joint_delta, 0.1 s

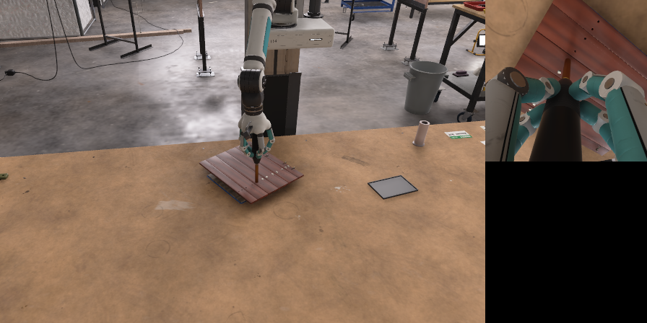R joints 20 60 74 5 46 143, 667 -205 166, 2 6 -100, -97 -22 -3, 25, tips 0 -23 145, 18 -7 143, 11 14 144, -12 17 144, -24 -5 145. Torso joints 822. Base. Camera 1743 -397 864, -82 11 -56, 14 99 0

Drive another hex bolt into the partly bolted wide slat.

R499512499494494505485t500523487i475509482m483479481r517476480l531508480 T499 B500500500
